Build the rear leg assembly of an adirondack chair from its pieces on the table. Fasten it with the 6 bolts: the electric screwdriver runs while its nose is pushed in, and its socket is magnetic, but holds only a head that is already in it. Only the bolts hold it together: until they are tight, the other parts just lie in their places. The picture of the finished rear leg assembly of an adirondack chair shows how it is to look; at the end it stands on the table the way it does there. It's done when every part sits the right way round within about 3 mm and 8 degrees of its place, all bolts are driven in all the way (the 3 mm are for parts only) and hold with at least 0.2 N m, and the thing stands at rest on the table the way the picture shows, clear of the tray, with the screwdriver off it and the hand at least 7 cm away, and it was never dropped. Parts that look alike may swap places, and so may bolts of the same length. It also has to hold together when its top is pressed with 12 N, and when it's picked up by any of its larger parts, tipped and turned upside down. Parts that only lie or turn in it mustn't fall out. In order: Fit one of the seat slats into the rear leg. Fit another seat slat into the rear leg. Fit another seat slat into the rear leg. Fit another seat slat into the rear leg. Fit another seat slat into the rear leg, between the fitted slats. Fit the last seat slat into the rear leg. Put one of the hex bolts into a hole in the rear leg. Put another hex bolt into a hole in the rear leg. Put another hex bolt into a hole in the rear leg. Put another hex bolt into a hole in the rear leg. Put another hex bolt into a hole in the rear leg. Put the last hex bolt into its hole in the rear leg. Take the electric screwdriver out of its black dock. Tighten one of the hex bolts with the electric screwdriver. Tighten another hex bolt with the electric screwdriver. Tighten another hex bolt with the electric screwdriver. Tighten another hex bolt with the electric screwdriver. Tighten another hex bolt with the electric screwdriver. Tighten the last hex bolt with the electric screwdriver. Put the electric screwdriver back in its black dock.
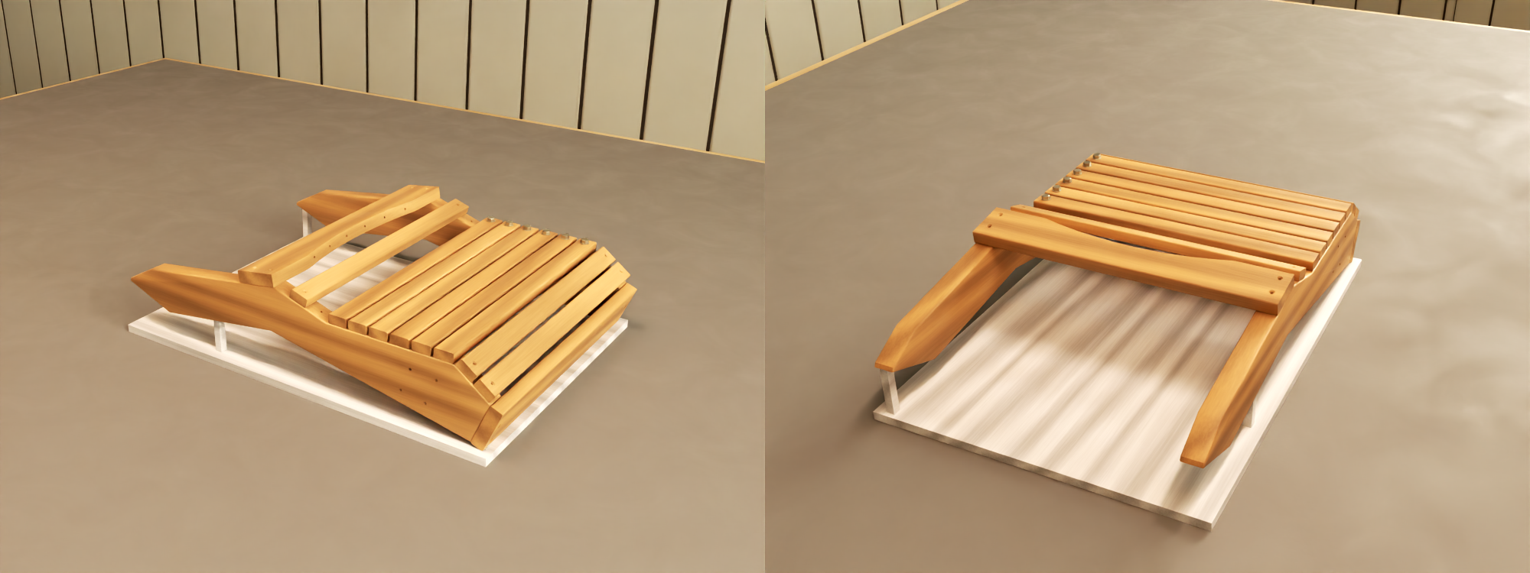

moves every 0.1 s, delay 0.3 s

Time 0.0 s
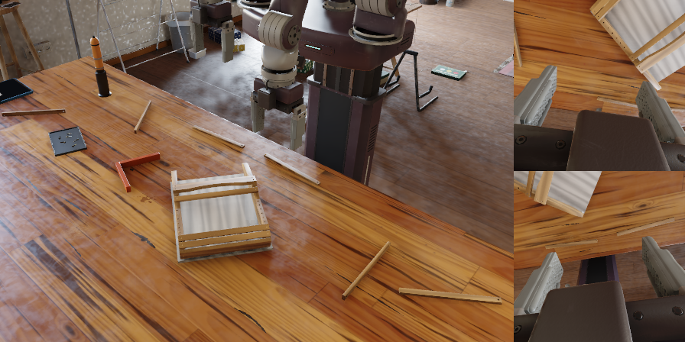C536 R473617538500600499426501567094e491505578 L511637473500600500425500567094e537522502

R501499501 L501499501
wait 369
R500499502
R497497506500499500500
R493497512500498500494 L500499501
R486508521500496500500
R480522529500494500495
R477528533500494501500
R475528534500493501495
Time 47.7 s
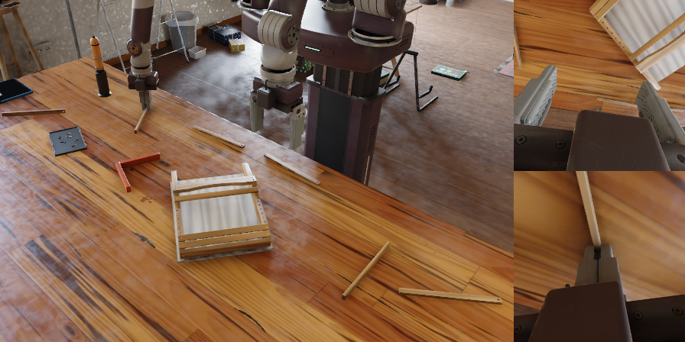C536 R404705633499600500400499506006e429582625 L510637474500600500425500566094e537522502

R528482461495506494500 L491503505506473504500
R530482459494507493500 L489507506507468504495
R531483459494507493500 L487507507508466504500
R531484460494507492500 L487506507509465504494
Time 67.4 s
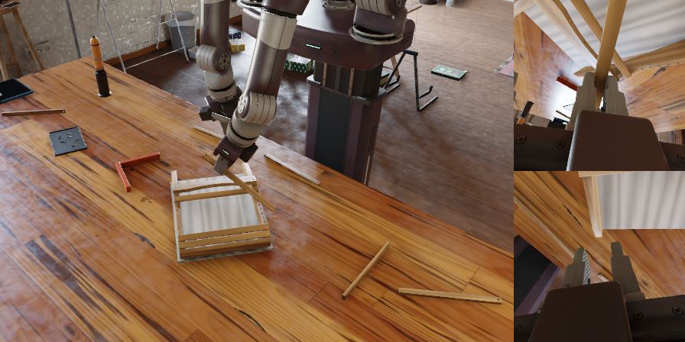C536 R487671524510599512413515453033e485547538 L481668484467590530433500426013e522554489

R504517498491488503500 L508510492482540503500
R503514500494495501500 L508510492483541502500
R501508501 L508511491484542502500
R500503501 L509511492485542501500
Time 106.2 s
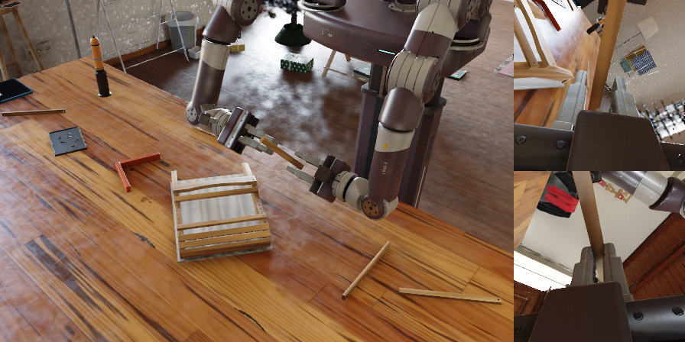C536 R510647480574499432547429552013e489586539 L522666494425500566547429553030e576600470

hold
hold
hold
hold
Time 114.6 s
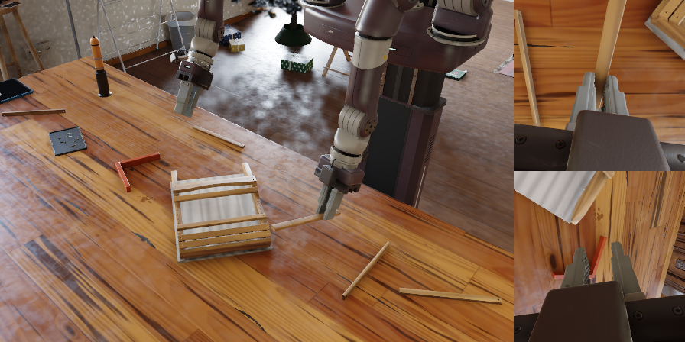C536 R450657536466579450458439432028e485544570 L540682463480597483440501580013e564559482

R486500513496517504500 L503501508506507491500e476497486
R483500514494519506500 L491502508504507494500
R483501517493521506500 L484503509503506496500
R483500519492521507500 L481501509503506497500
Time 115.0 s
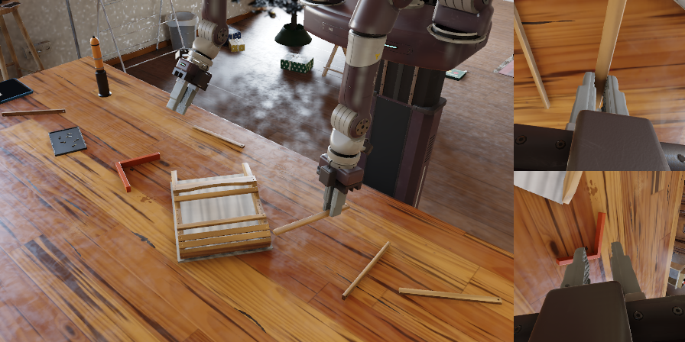C536 R443657542449575457446434448028e484545570 L543683467496600496449501586013e558557478

R478497524488526510500 L471499509502507498500
R472496531482532513500 L458499509501508499500
R474499533476534510500 L448498509500509500500
R481503531473532503500 L445498511500509501500
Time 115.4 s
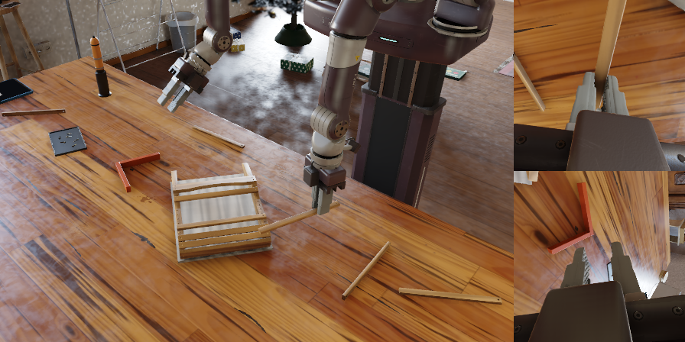C536 R434658551428562468441421480028e483552572 L532684470500600500458500591013e552560482

R498510523475528490500 L446500511500509501500e483521517
R516516514478524477500 L448502510500509501500
R527519508481524470500 L454502509500508501500
R530520506483525467500 L459501508500507502500e494533513
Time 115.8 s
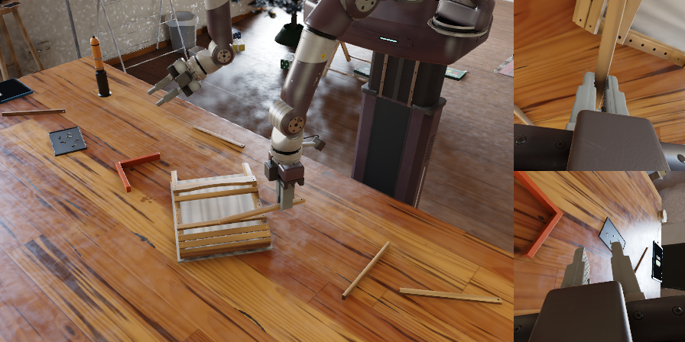C536 R427660562418554481443424529028e482560574 L511683474501600500469501595013e544567491

R531520506486526467500 L472506506501505501500
R531519507489528467500 L485511503501503500500e499530505
R531517506491530468500e492493498 L494508501
R532517506494531469500 L499505500
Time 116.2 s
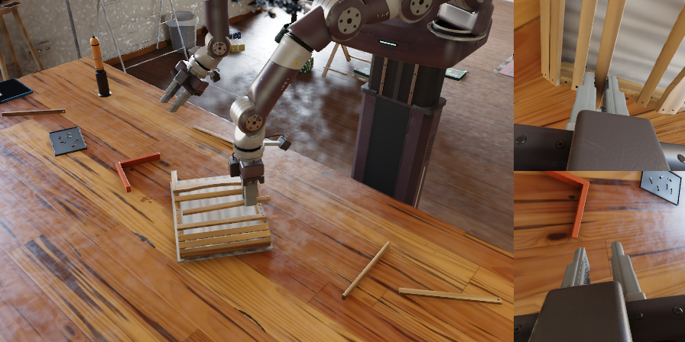C536 R439669565444582488435465568028e482553574 L494686478501600500479500598013e542582497

R525512505498525476500
R517508503500517484500
R512505502500512489500
R511505502501510491500e483503496
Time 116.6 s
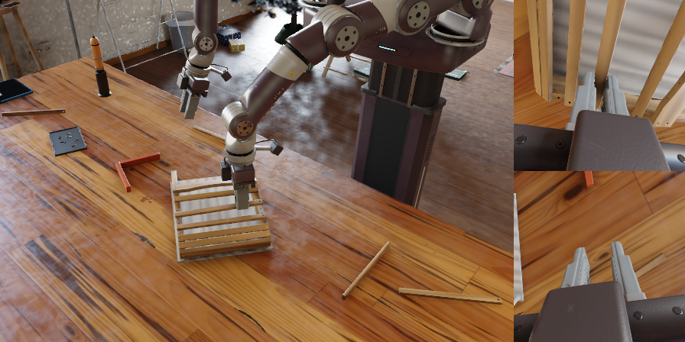C536 R451677568479598496462496592028e479552573 L492688478501600501480499598013e542587498

R511506503501510492500e477502494 Le498499500
R511506502501511492500e480504495 Le497496499
R516510506501515493500 Le495495499
R526517514500526496500e491515505 Le495494499
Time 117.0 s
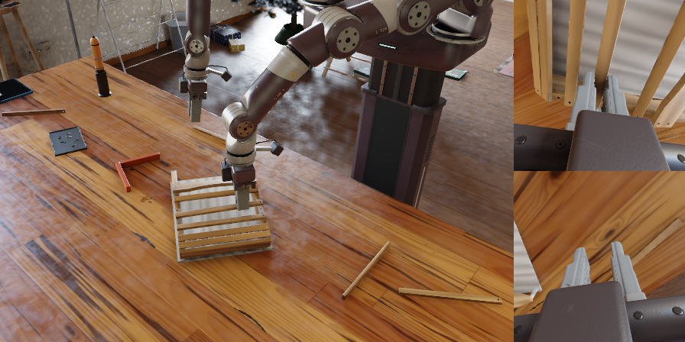C536 R455679569492600498477500597028e473553572 L492688478501600501480500598013e543588498

R535525520500536499504e491524509 Le495494499
R540529520499539500500 Le495495499
R537528516499536500500 Le495495499
R530524514500530501500 Le495495499
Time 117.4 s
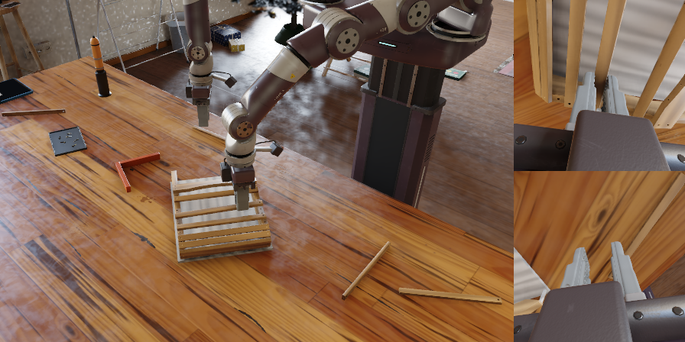C536 R465687574500600501514499599030e468560574 L492688478501600501480499598013e543588498

R523519511500523501500 L502499500e495495499
R514515507500513500500e496520505 Le495495499
R506511503 Le495494499
R504506501500501500503 Le495495499
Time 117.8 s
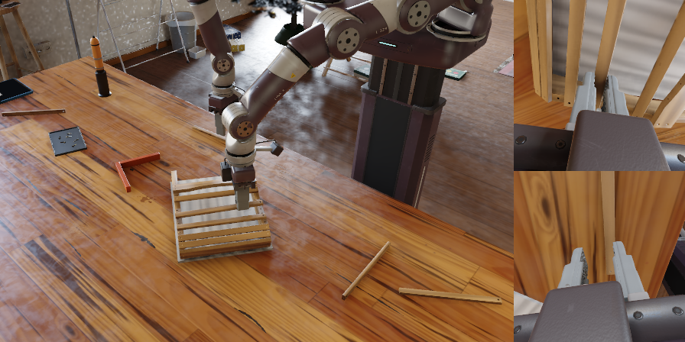C536 R478698580499600500556501583032e467572578 L492688478501600501480500598013e543588498

Le495495499
R501499500500500501495 Le495494499
Le495494499
Le495494499
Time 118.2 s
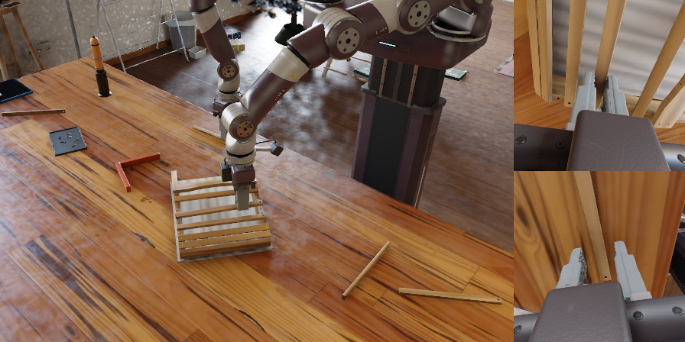C536 R479702581500600500560501580034e466576579 L492688478501600501480500598013e543588498

Le495494499
Le495494499
Le495494499
Le495494499
Le495494499
Le495494499
Le495494499
Le495494499
Le495494499
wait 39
R502501499500499500500
R503507498
R503511497501499500500
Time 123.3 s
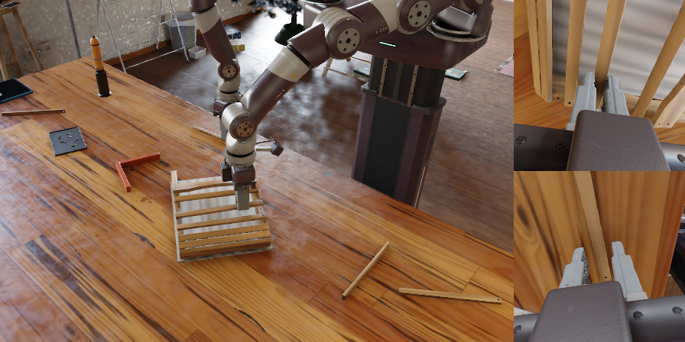C536 R479702581499600500560501580030e466576579 L492688478501600501480500598013e543588498

R502510498
R502506499
hold
hold
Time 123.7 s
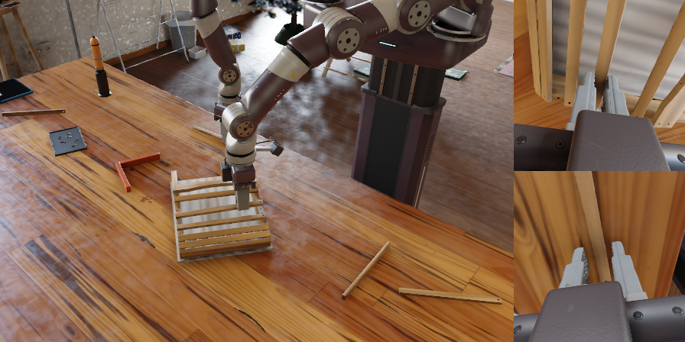C536 R480706580499600501559500581030e467580577 L492688478501600501480500598013e543588498

R501499500500500500470
hold
hold
hold
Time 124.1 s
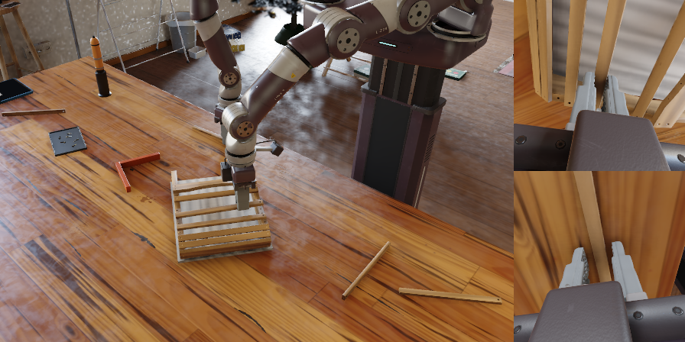C536 R480706580500600501559500581014e467580577 L492688478501600501480500598013e543588498

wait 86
L502501500499501500500
L502504501497501501500
L502505501497500501500
L502505500
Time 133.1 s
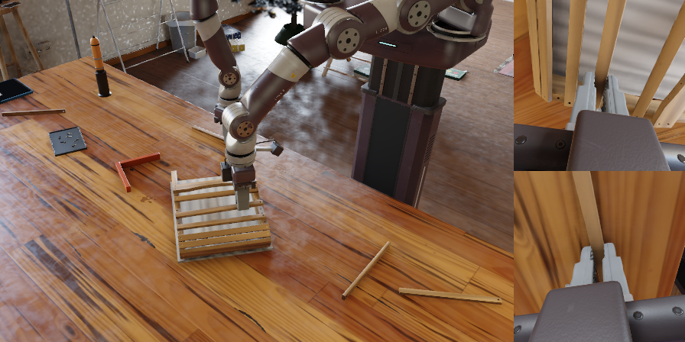C536 R480706580500600501559500581013e467580577 L492689478501600500480500598013e543589498

L502504500
L502504500
L502503500
hold
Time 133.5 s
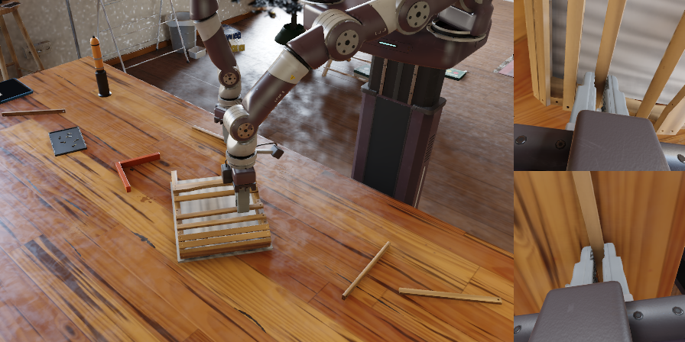C536 R480706580500600501559500581013e467580577 L492691478500600497480502598013e543590499

hold
hold
hold
hold
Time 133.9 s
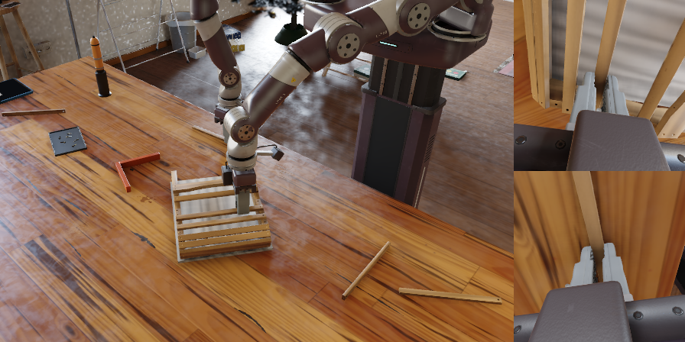C536 R480706580500600501559500581013e467580577 L492692478500600497480502598013e543591499

L502501500500501500515
L502501500500501500504
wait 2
L502498501
hold
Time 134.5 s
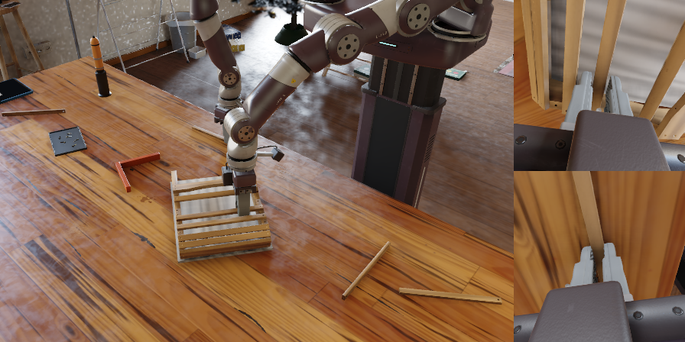C536 R480706580500600501559500581013e467580577 L492692478500600498481502598017e543592499

hold
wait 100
R499495498 L503493500500499500500
R496488495500498500500 L505485500501499500505
R490480486500493500500 L515482496502496500500
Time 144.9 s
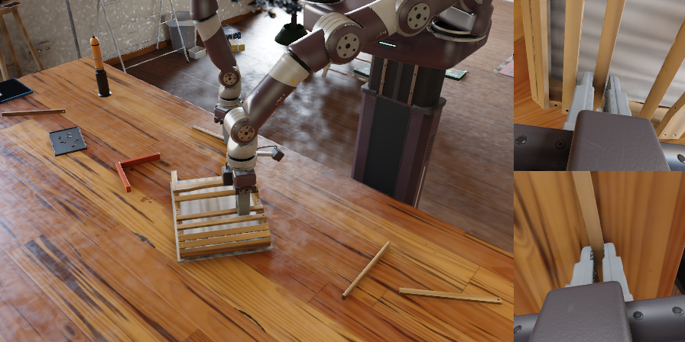C536 R480706580500600501559500581013e467580577 L492692478500600497481502598017e543591499

R483475476500488500500 L532484491502492500500
R478474469500485500500 L546491488501489500500
R477475466499484500500 L552499485501488500500
R481474462499484500500 L554504484500488500500
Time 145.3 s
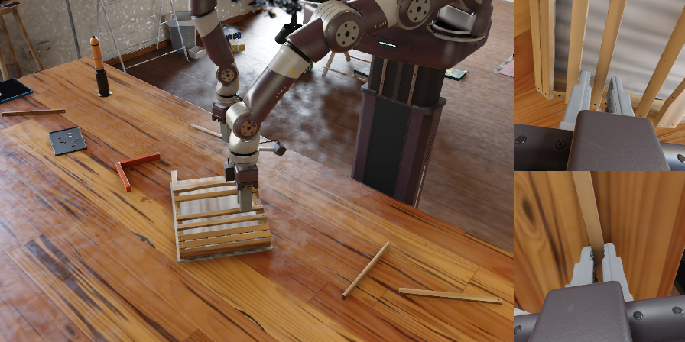C536 R475699574499600501551500586013e467572571 L498686476500600499474501597022e542577495

R488471457500485500500 L553505484500487500505
R496473455500486500500 L552505485500487499500
R503477454499487500500 L553505484500487499504
R508480454500489500500 L553504485500488499500
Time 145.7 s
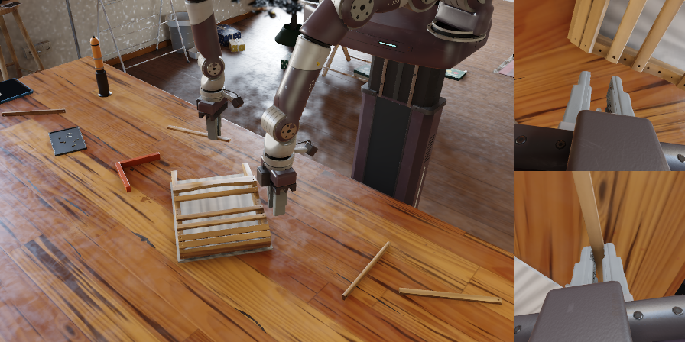C536 R467688557499600500530500596013e472561558 L520687470499600500457500590022e547567485

R510481453500490500500 L552504485500488500506
R513483453500490500500 L552504484500487500500
R517484454500490500500 L553506483500487499500
R521486454500491500500 L552506482500488499500
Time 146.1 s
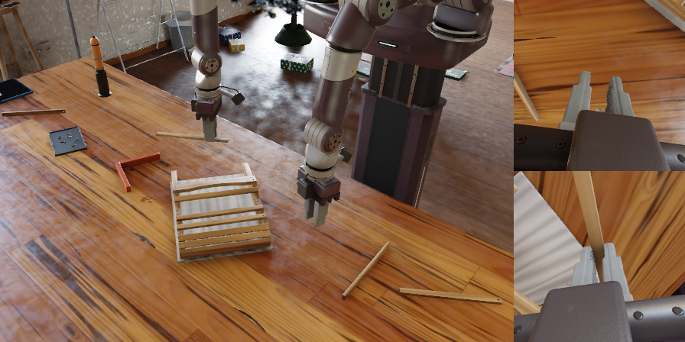C536 R469680540500600500514500599013e481553544 L540689464500600500443500582026e556564474

R522487453499492500500 L550506483500488500500e537506477
R522488453499492500500 L541511487500490500500e534512486
R521489454500492499500e525500478 L527519491500493500505
R519492453500492499500 L514520495500496500500e514522498
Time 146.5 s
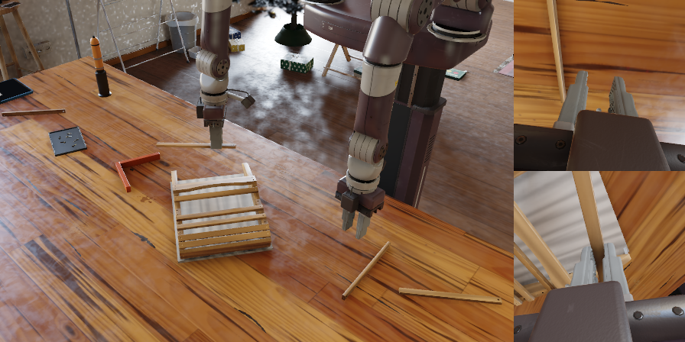C536 R476674519499600500500500600013e493549533 L562691456500600500429500570028e570565463

R517498453499492499500e519511478 L504516498500498500497
R516511459499493499500 L500510501
R513521466499495499500
R510533479499497499500
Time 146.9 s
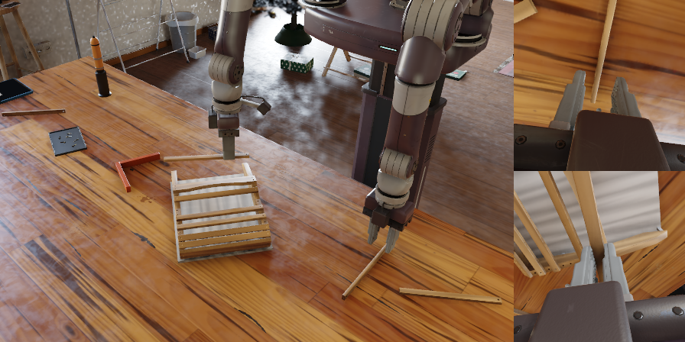C536 R486670496500600500486500599013e504551524 L572700453500600500422500563029e577573461

R505534491
R503530500 L500499501
R502522503
R501512502
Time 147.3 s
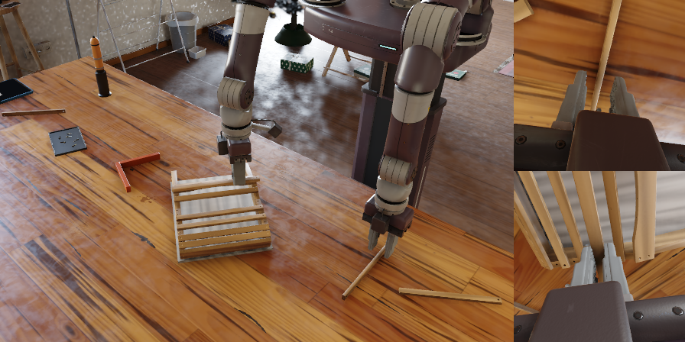C536 R490680486501600500481500598013e507566519 L572701453500600500422500563030e577574461

hold
hold
hold
hold
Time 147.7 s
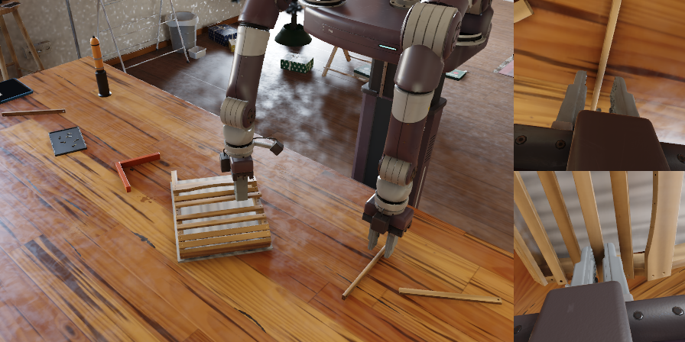C536 R491688486501600499481501598013e508571518 L572701453500600500422500563030e577574461

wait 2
R500499501500499500500
hold
Le502501504
Le502501504
Le502501504
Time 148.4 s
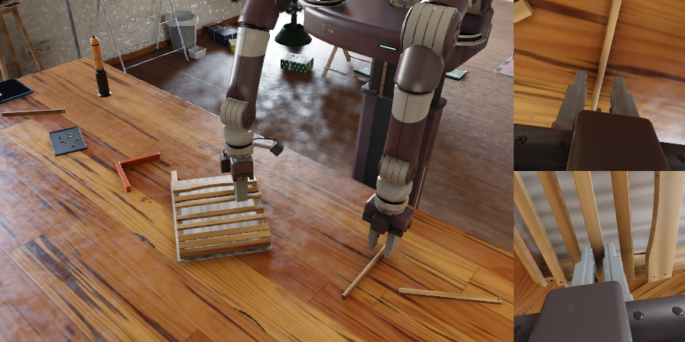C536 R491688486501600500480501598013e508571519 L572701453500600500422500563030e577574461

Le502501504
Le502501504
Le502501504
Le502501504
Le502501504
Le502501504
Le502501504
Le502501504
Le502501504
Le502501504
Le502501504
Le502501504
Le502501504
Le502501504
Le502501504
Le502501504
Le502501504
Le502501504
Le502501504
Le502501504
Le502501504
Le502501504
R499502501 Le502501504
R499506501501499501500 Le502501504
R499507500 Le502501504
R500505500500500501500 Le502501504
R501503501 Le502501504
R502503501 Le502501504
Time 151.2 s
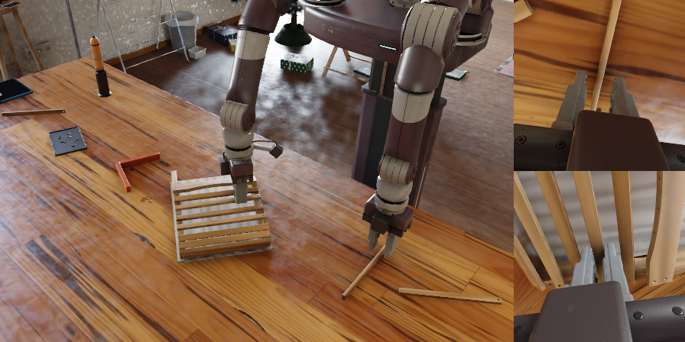C536 R490690486501600501479499598013e508574518 L572701453500600500422500563030e577574461

R501502501 Le502501504
Le502501504
Le502501504
Le502501504
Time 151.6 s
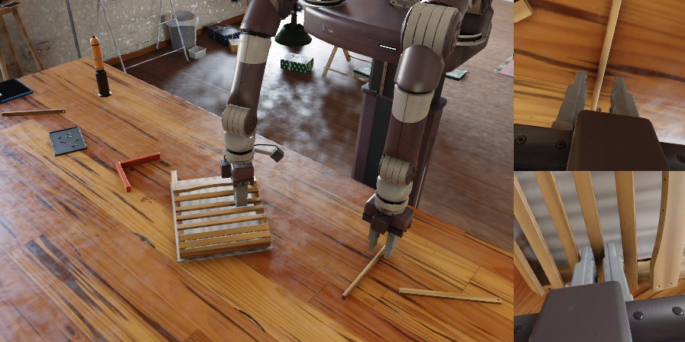C536 R490691485499600500480499598013e508575518 L572701453500600500422500563030e577574461

Le502501504
Le502501504
R500501502 Le502501504
R499500503 Le502501504
Le502501504
Le502501504
Le502501504
R500500502 Le502501504
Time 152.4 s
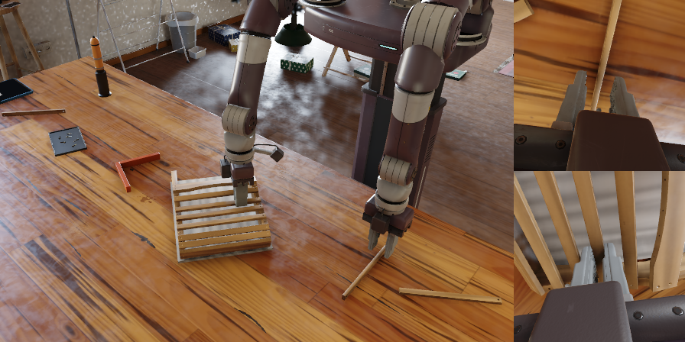C536 R490691486500600500480500598013e508575518 L572701453500600500422500563030e577574461

Le502501504
Le502501504
R500500502500500500514 Le502501504
R500500502500500500504 Le502501504
Le502501504
Le502501504
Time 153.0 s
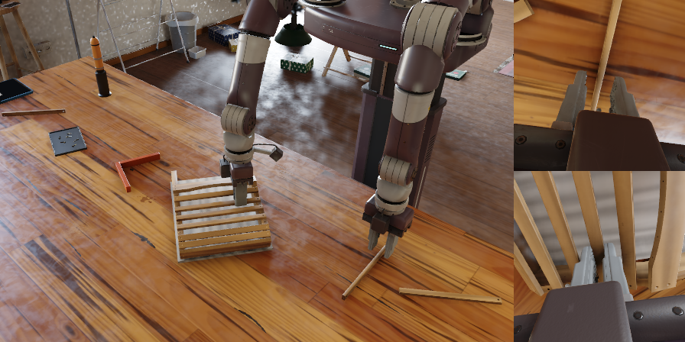C536 R490692486500600500480500598024e508575518 L572701453500600500422500563030e577574461

Le502501504
Le502501504
Le502501504
Le502501504
Le502501504
Le502501504
Le502501504
Le502501504
Le502501504
Le502501504
Le502501504
Le502501504
Le502501504
Le502501504
Le502501504
Le502501504
Le502501504
Le502501504
Le502501504
Le502501504
Le502501504
Le502501504
Le502501504
Le502501504
Le502501504
Le502501504
Le502501504
Le502501504
Le502501504
Le502501504
Le502501504
Le502501504
Le502501504
Le502501504
Le502501504
Le502501504
Le502501504
Le502501504
Le502501504
Le502501504
Le502501504
Le502501504
Le502501504
Le502501504
Le502501504
Le502501504
Le502501504
Le502501504
Le502501504
Le502501504
Le502501504
Le502501504
Le502501504
Le502501504
Le502501504
Le502501504
Le502501504
Le502501504
Le502501504
Le502501504
Le502501504
Le502501504
Le502501504
Le502501504
Le502501504
Le502501504
Le502501504
Le502501504
Le502501504
Le502501504
Le502501504
Le502501504
Le502501504
Le502501504
Le502501504
Le502501504
Le502501504
Le502501504
Le502501504
Le502501504
Le502501504
Le502501504
Le502501504
Le502501504
Le502501504
Le502501504
Le502501504
Le502501504
Le502501504
Le502501504
Le502501504
Le502501504
Le502501504
Le502501504
Le502501504
Le502501504
Le502501504
Le502501504
Le502501504
Le502501504
Le502501504
Le502501504
Le502501504
Le502501504
Le502501504
Le502501504
Le502501504
Le502501504
Le502501504
Le502501504
Le502501504
Le502501504
Le502501504
Le502501504
Le502501504
Le502501504
Le502501504
Le502501504
Le502501504
Le502501504
L500500501e502502504
L500505502
L500510504
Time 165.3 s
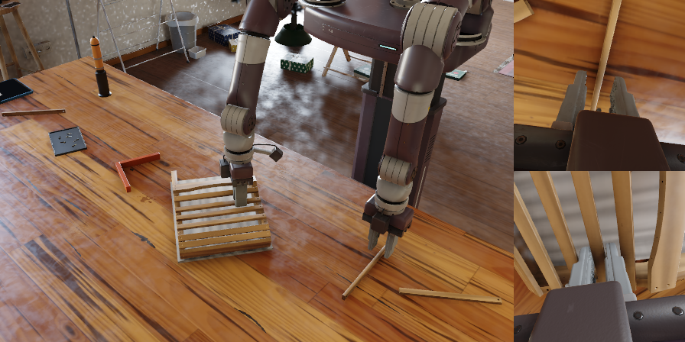C536 R490692486500600500480500598017e508575518 L572701453500600500422500563030e577574461

L501511503
L501508501
L501504501
hold
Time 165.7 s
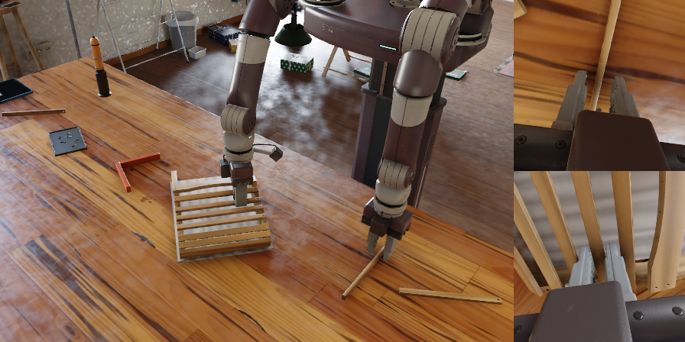C536 R490692486500600500480500598017e508575518 L572705454500600500422500563030e577578462

L500499501
L500499500500501500470
L500499501
hold
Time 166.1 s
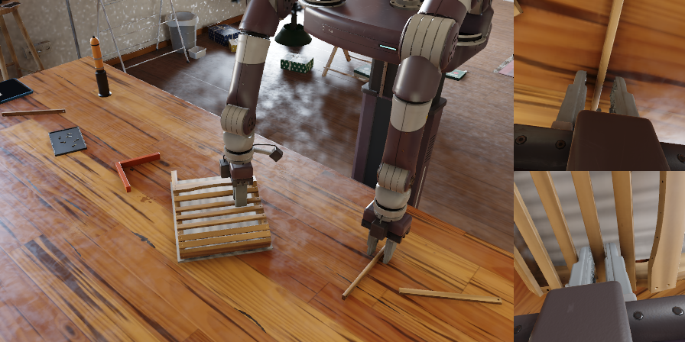C536 R490692486500600500480500598017e508575518 L572706454500600500422500563030e577579462

hold
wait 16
R501495501499502499500 L500495502
R501488501498506499505 L499489503501500499500e499492504
R503483501496515497500 L495483509504500497500
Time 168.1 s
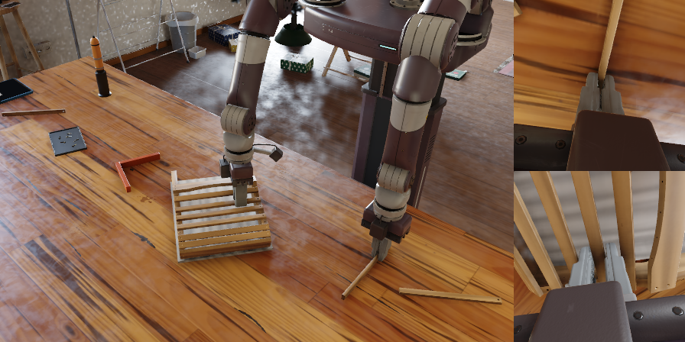C536 R490692486500600500480500598017e508575518 L572706454500600500423500564006e577579462

R506482501495524494500 L489477516508500494500
R507482502495532490500 L485474523511500493500
R507479502495537488500 L480471527513499495500
R508479502497539486500 L478472529513499499500
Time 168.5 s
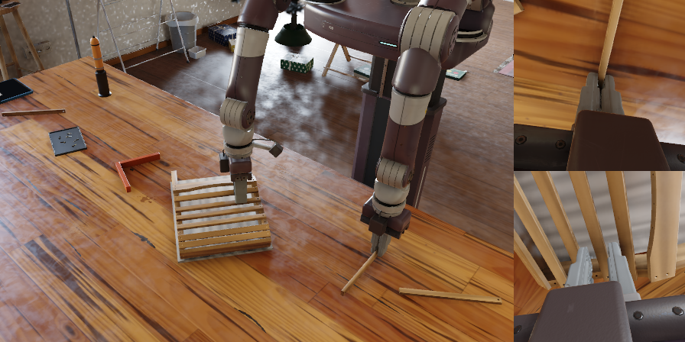C536 R491687486503600496496504600022e506568519 L571701456503600504423500564006e574573464

R509479502498540484505 L478472531514498503500
R510478502499539483500 L478471530514497506500
R510477502500539482500 L479470529513497508500
R510477502502538481500 L479470529513497507500
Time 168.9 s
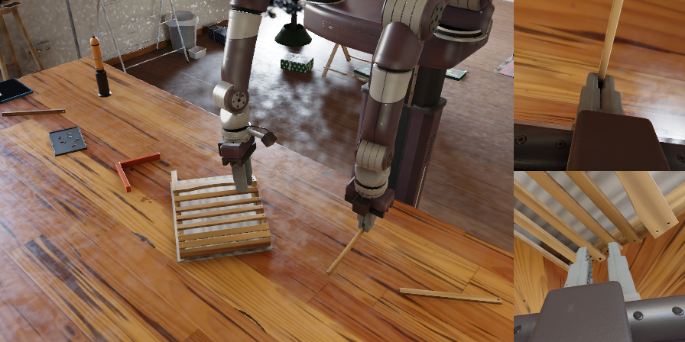C536 R494679486516598485549505587022e502560523 L562689467508597521422493562006e568564468

R510478501503537480500 L479471530513496506500
R510479501504536479500 L478471530513496507500
R510479501505535478504 L478471529512496509500
R509478501507534476500 L477471528509497514500
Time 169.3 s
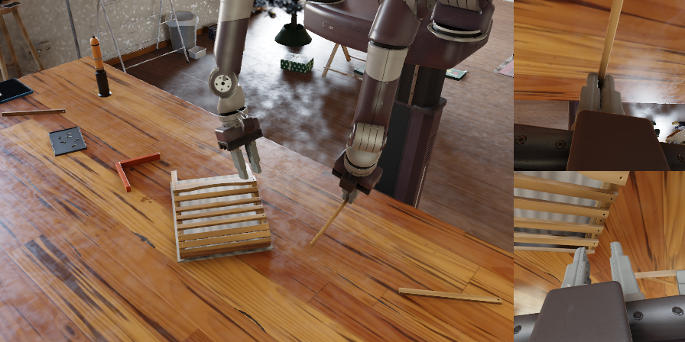C536 R498669487529592473588486546027e498553527 L553677479498592538421475556006e566556472

R510478501508533475500 L475471526505497522500
R509478501509531476500 L476475522502497527500
R510479502509529476500 L478479517499498528500
R510486499508523479500 L481487514497498523500
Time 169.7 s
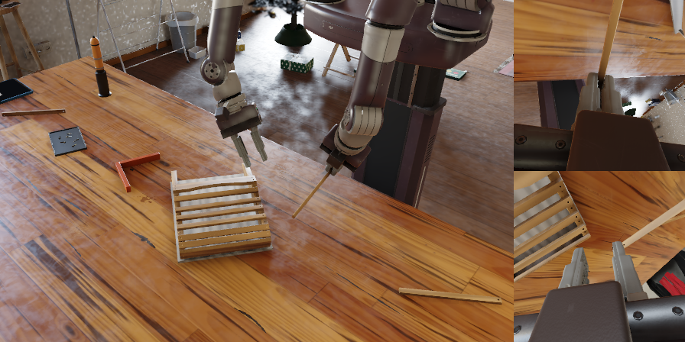C536 R502660487542583462588453495031e495548531 L543665491482585550424455548006e567549476

R512497495507517484500 L484497514497498517500
R512505492504510490500 L487503512498499511500
R510508493 L492505508
R506506496 L497504505500500501500
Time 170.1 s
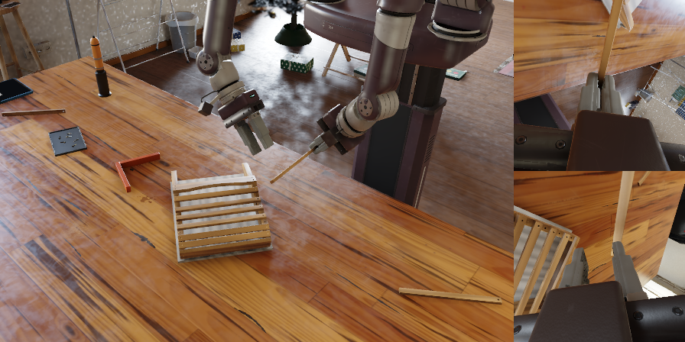C536 R506653486550573453560432458031e494548532 L534658499453574548443433547006e571548481

R503502499500500500500
L500499501
hold
hold
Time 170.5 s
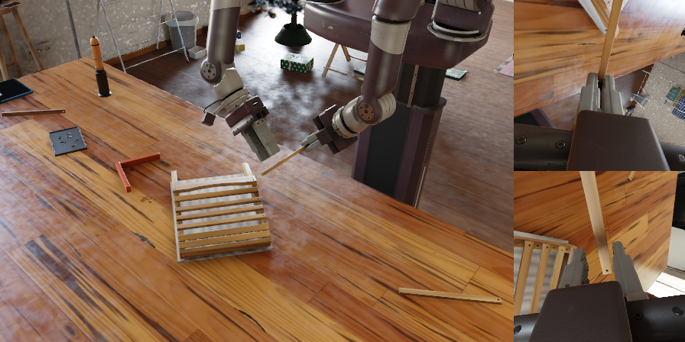C536 R509656483552571452553429453031e494551530 L530660502448571547447430548006e570551482

hold
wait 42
R505502499
R509506497
R509507496500499500500
